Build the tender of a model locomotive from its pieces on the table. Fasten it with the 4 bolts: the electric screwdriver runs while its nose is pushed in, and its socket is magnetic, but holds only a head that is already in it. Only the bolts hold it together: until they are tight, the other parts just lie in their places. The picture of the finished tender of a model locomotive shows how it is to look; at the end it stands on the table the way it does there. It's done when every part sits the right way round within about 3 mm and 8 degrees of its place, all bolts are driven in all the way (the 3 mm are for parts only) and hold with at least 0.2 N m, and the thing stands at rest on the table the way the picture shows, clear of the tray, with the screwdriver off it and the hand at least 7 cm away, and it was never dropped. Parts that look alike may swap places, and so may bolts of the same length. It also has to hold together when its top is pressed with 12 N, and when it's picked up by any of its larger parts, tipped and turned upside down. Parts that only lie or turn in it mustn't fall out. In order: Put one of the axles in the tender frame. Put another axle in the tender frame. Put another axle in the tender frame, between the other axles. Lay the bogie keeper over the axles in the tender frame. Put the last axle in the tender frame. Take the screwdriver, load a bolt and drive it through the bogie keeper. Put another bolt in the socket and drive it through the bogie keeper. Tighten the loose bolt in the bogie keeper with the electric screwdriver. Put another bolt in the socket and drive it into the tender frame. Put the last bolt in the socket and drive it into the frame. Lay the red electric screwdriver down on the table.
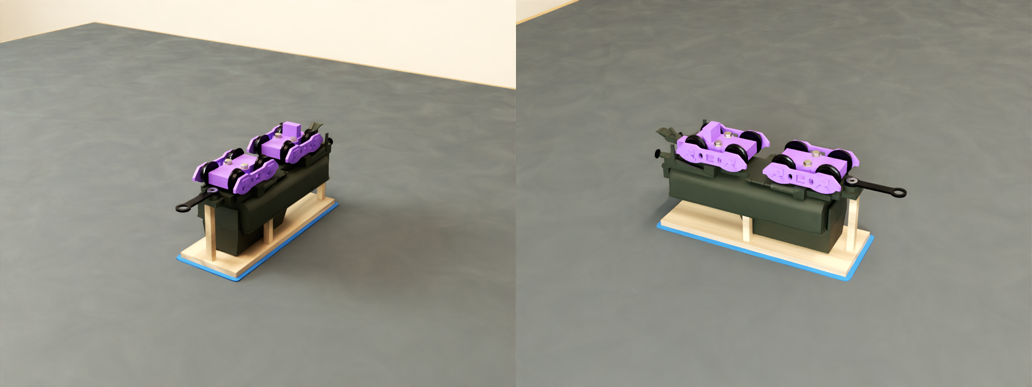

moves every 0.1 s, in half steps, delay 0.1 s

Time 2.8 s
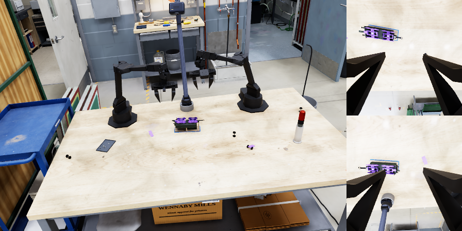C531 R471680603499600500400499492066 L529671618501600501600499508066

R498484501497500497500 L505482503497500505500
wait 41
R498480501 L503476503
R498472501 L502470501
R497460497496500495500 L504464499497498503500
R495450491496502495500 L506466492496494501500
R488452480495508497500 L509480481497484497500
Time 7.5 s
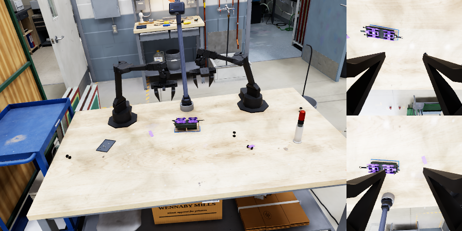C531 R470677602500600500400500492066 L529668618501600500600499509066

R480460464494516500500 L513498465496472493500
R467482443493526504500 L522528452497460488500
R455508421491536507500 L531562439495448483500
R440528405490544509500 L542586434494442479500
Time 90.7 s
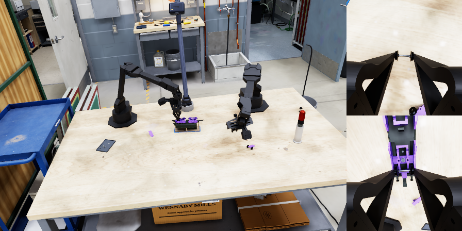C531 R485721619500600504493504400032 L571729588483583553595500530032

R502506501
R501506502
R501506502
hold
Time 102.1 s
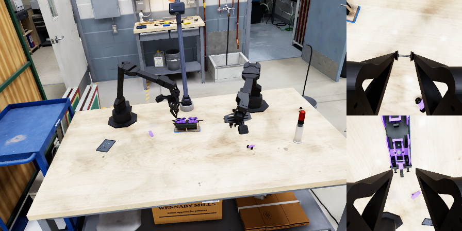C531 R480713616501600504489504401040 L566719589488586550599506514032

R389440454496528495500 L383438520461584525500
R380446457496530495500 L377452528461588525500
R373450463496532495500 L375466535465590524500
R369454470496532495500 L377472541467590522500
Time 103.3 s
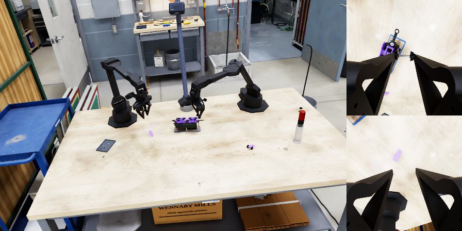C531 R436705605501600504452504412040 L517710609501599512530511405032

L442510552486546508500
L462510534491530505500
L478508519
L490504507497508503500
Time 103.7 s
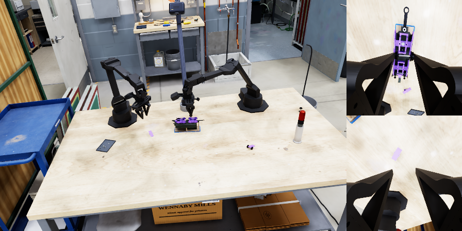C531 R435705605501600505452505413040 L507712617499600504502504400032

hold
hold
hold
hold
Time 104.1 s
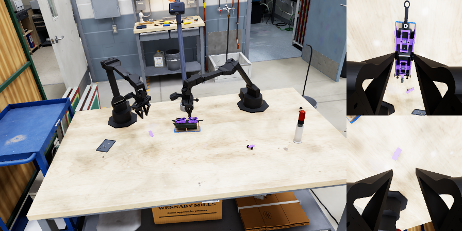C531 R435705605501600505452505413040 L505714618498600503499503400032

hold
hold
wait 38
L498484501497500505500
L498478501496500507500
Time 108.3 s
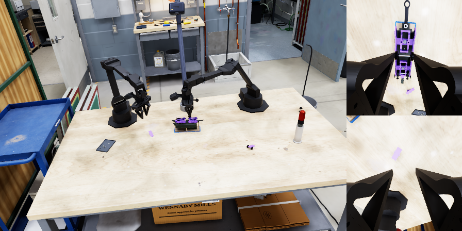C531 R435705605501600505452505413040 L505714618498600503499503400032

L496472501494500510500
L496466501493498512500
L496464501
L494466502
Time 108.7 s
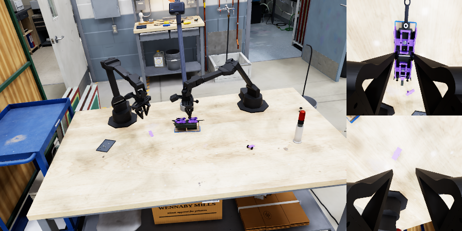C531 R435705605501600505452505413040 L505717618498600503500503400032

L494474502
L494486502494500508500
L496484501
L496478501
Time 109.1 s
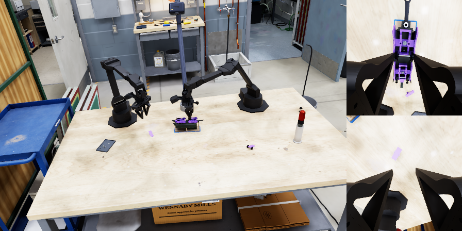C531 R435705605501600505452505413040 L505719618497600502500502400032

hold
hold
hold
hold
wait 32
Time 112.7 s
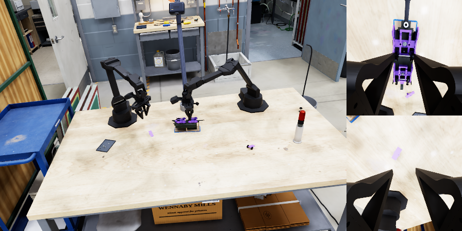C531 R435705605501600505452505413040 L505720618497600502500502400032

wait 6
L496468501
L496470501
L498472501
L498474501497500505500
L499474498
L498476499
L498480499
L500484500
L500486500
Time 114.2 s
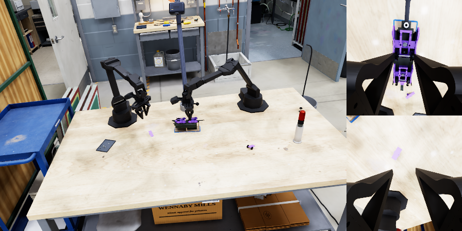C531 R435705605501600505452505413040 L505721618497600502500502400032

hold
L498480499
hold
hold
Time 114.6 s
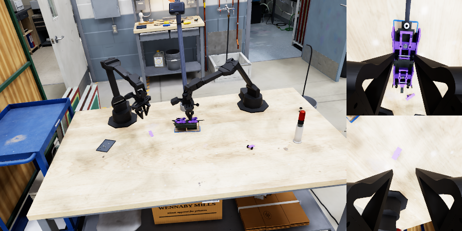C531 R435705605501600505452505413040 L506722618497600502500502400032

hold
hold
hold
hold
hold
hold
hold
hold
hold
hold
hold
hold
hold
hold
hold
hold
hold
hold
hold
hold
hold
hold
hold
hold
hold
hold
hold
hold
hold
hold
hold
hold
hold
hold
hold
hold
hold
hold
hold
hold
hold
hold
L499476496
L499478496
L499480496
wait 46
L499482496
L498484494
L498486494
hold
L498486494497500505500
hold
hold
hold
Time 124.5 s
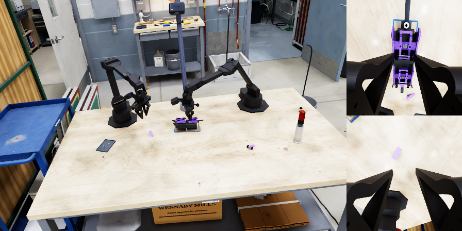C531 R435705605501600505451505413040 L506723618497600502499501400032

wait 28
R501486498
hold
hold
hold
hold
hold
hold
hold
hold
hold
hold
L499484496
L499476496497500505500
L497468497496500507500
L497458497
L495452497496500509514
L495450497496500509508
hold
hold
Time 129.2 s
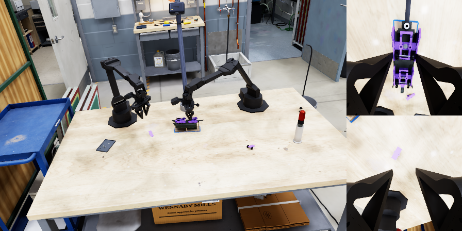C531 R435705605501600505451505413040 L506722618497600502499502400040

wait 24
R501486498497500497500
hold
hold
hold
hold
hold
hold
hold
hold
hold
hold
hold
hold
hold
hold
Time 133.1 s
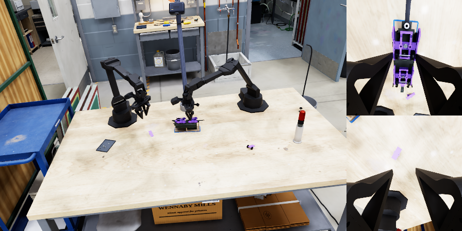C531 R435705605501600505451505413040 L506722618496600502499502400040

L495454495
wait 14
L495452495
L495440497
L496424499495502512500
L496410495493500512500
L503400489493496512500
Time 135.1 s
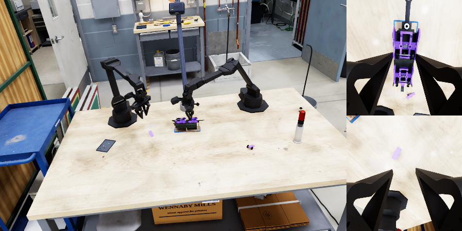C531 R435705605501600505451505413040 L506721618497600502499502400040

L516394477493488510500
L536396465494478508504
L561406450493466506500
L583416439495456504500
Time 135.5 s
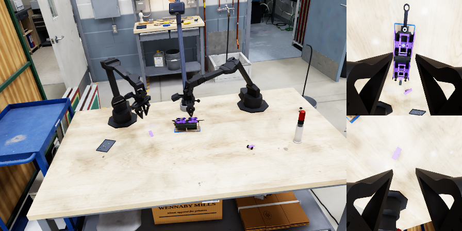C531 R435705605501600505451505413040 L509713616497600502506502400043

L601424432494448502500
L613430431496442499500
L620434433494438500500
L625438436494436500500
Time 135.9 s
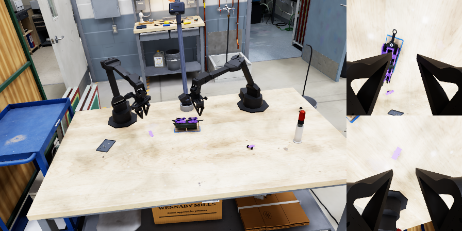C531 R435705605501600505451505413040 L523708606500600501533501406044

L629442441494436500500
L630448445494434500500
L633452450493432498500
L635456456493430498505
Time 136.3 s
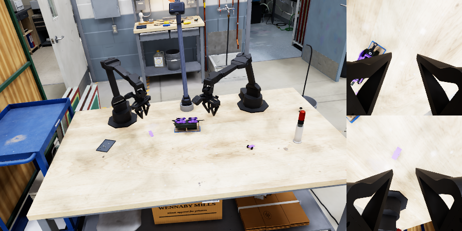C531 R435705605501600505451505413040 L540705598503600501560499420044

L639458461493428496500
L640462467493428496500
L640462475492426494500
L640464481492426494500
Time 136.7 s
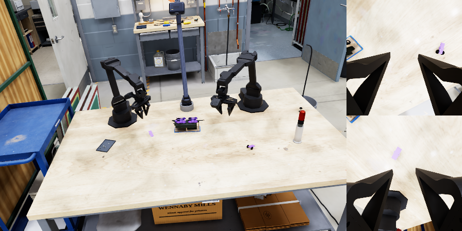C531 R435705605501600505451505413040 L560704591507600503585495448049

L642466487490424494500
L641468491490424493500
L643470499492422492500
L643474505491420490500
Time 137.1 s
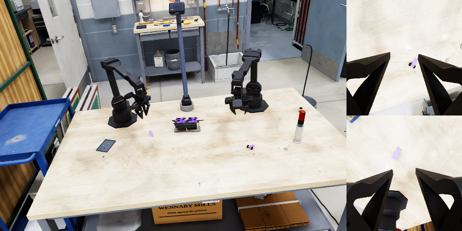C531 R435705605501600505451505413040 L581703589511599506598490486049

L643476512491418490500
L640480519489416491505
L638484525488416489500
L637488530488414487503
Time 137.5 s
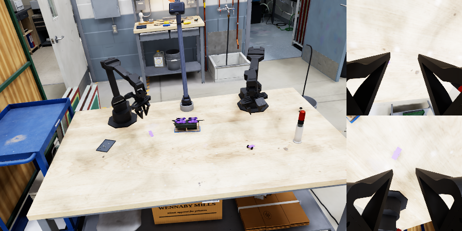C531 R435705605501600505451505413040 L605703590515598511592483535053

L635492537490412486500
L633496545491412484500
L631498552491410484500
L630498557491408482503
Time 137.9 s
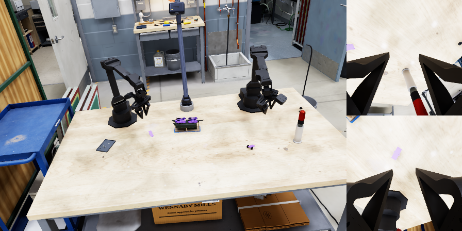C531 R435705605501600505451505413040 L622705595516597516569477569052

L628498562492406479500
L626498564492404477500
L621502570493402477500
L617506575495400474503
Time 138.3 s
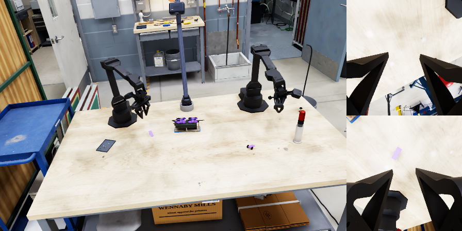C531 R435705605501600505451505413040 L642708604517596524524473593055

L612512581497400474500
L609518586501398473500
L605524593503398472500
L601530598506398471504
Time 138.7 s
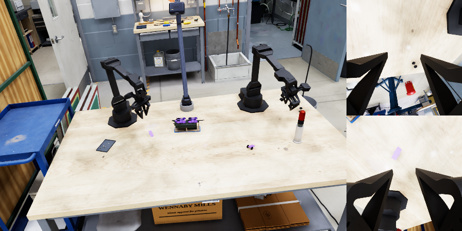C531 R435705605501600505451505413040 L659712616514593533468473591058

L593536601508396469500
L587540602510396468500
L581542604512396468500
L578546607512398468503
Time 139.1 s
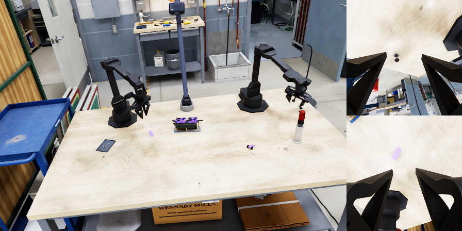C531 R435705605501600505451505413040 L673717630507590542420480557062

L574550606514400467500
L568554601514406467500
L557556590515418471500
L544558575512434478500
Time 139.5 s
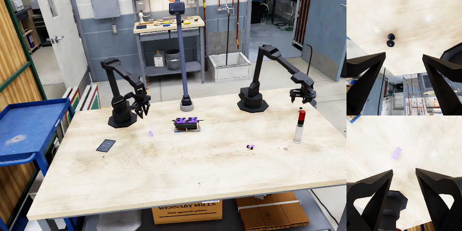C531 R435705605501600505451505413040 L686725648496586550400497498065

L529554552508456485500
L519548532506472490500
L511536516
L504524507
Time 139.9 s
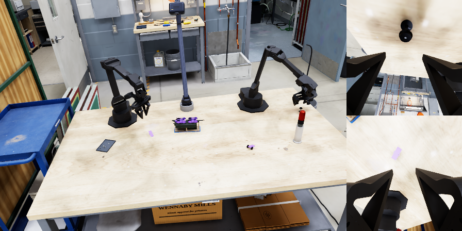C531 R435705605501600505451505413040 L690733655491585552403505475065

L501514504
hold
hold
hold
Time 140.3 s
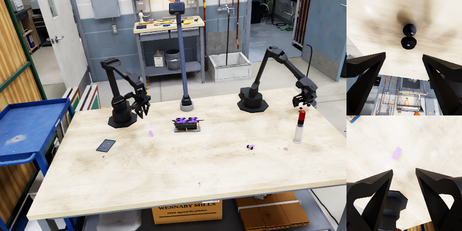C531 R435705605501600505451505413040 L690736656490584553404506472065

hold
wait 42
L508488498499500498500
L512474490496502495500
L513468486503506497500
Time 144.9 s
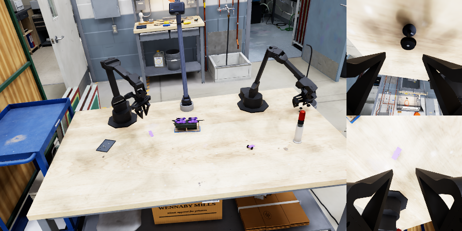C531 R435705605501600505451505413040 L690736656490584553404506472065

L513468480510514499494
L510470470522526504500
L507478459535538507494
L504488447546546508494
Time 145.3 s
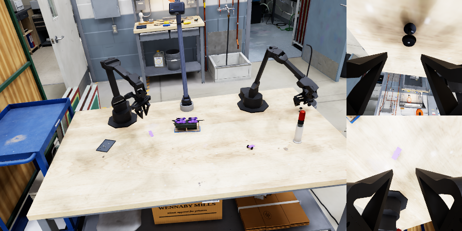C531 R435705605501600505451505413040 L691733654492582557403506478059

L502494441550550507494
L503500445547546503494
L505504457537538500494
L506506476525526499494
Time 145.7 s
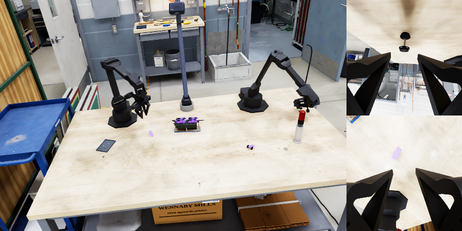C531 R435705605501600505451505413040 L691732647504565576400503503047

L504506493514514498494
L504504501506506498494
L503500503504502499494
L503500503502502499500
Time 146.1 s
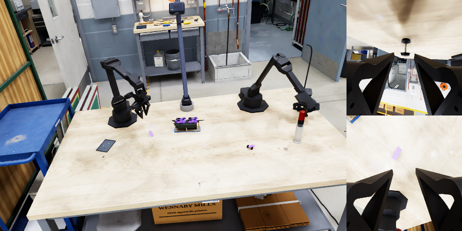C531 R435705605501600505451505413040 L691734645512556582401502514035

hold
L501498502
hold
hold
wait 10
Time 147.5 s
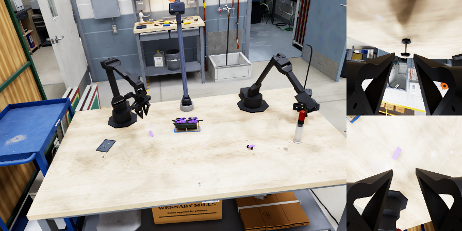C531 R435705605501600505451505413040 L691734645513556582401502514032

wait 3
R502490499
L501498504
L500498506
L500500508
L501500510
L501502512
L501502512
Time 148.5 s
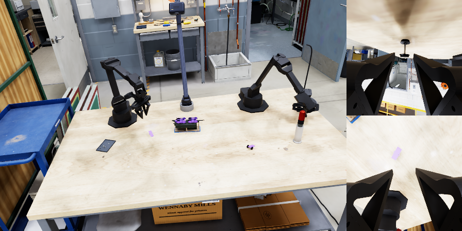C531 R435705605501600505451505413040 L691735646513556582401501515032

L503500512
L503500512
L505498511
hold
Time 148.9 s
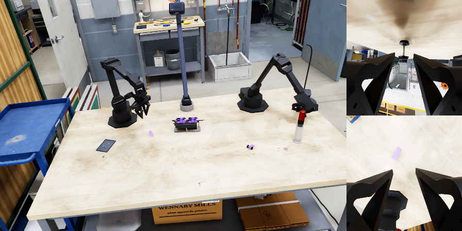C531 R435705605501600505451505413040 L691736647513555582401501515032

L504496505
L503494503
hold
hold
hold
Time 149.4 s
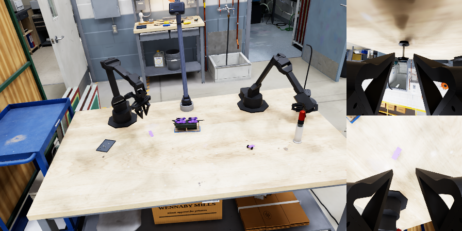C531 R435705605501600505451505413040 L691737648513555582401501515032

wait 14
L504492501499500496496
hold
L504492501499500496496
hold
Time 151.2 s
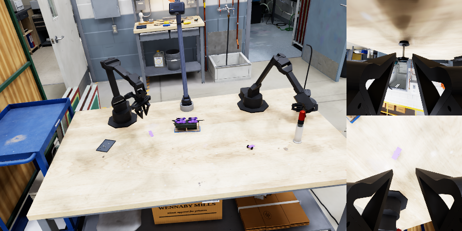C531 R435705605501600505451505413040 L691737648513555582401501514025

L502494501498500499496
hold
L502494501498500499496
hold
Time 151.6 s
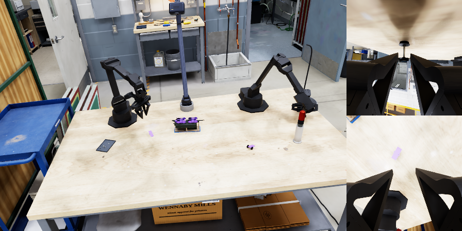C531 R435705605501600505451505413040 L691737648513555582401501515019

L502492501499500498496
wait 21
L502492499
hold
hold
hold
hold
hold
hold
hold
hold
hold
hold
hold
hold
hold
hold
hold
hold
hold
L505480496497500497500
L508466492495498495500
L500454500490496501500
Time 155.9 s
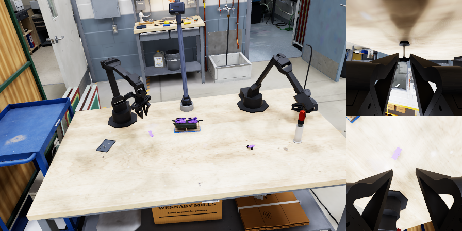C531 R435705605501600505451505413040 L691737648513555582401501515019

L491444511484490511500
L475442524474482526500
L460446536464476543500
L448456537445472557500
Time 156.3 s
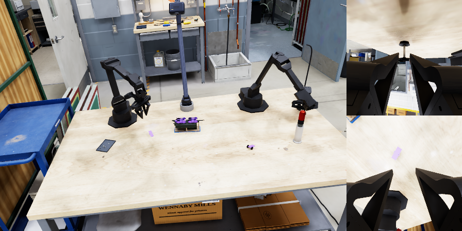C531 R435705605501600505451505413040 L689733650506559580401494511019

L440466529427470564500
L442476514409472561500
L449482496396474552500
L467486478388476536500
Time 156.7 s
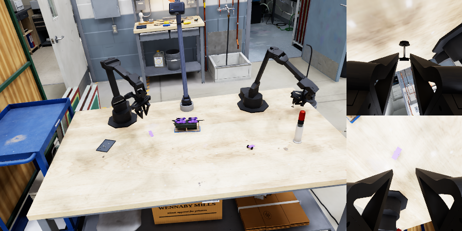C531 R435705605501600505451505413040 L680729655471577557408461505019

L485490463381476519500
L513492457381472496500
L539494456383466477500
L565502467397458460500
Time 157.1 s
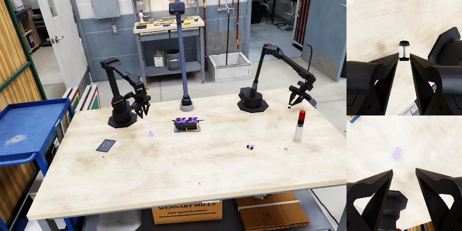C531 R435705605501600505451505413040 L676730649452587492414455525019

L585512484414452452500
L587520505439452453500
L578526518459456459500
L556526522478466473500
